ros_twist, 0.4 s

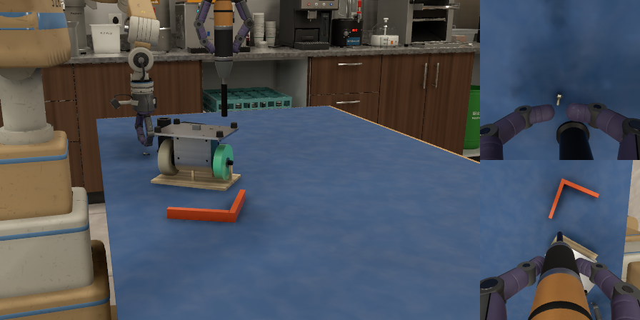R 419 -341 1075, 0 1 -100, -99 13 0, 30, tips 0 -23 146, 0 23 146. L 297 51 787, 0 0 -100, -18 98 0, 11, tips 0 14 130, 0 -13 131. Base. Camera 153 -1349 1139, 27 92 -27, 96 -29 0

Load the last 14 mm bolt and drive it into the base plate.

right_twist: {linear: {x: 0.000, y: -0.001, z: 0.000}, angular: {x: 0.00, y: 0.00, z: 0.00}}
right_gripper: {position: 0.015}
right_thumb: {thumb_x: 0.000, thumb_y: 0.000, thumb_z: 0.000}
right_index: {index_x: 0.000, index_y: 0.000, index_z: 0.000}
left_twist: {linear: {x: 0.006, y: 0.000, z: -0.063}, angular: {x: 0.00, y: -0.01, z: -0.23}}
left_gripper: {position: 0.011}
left_thumb: {thumb_x: 0.000, thumb_y: 0.000, thumb_z: 0.000}
left_index: {index_x: 0.000, index_y: 0.000, index_z: 0.000}
cmd_vel: {linear: {x: 0.000, y: 0.000}, angular: {z: 0.000}}
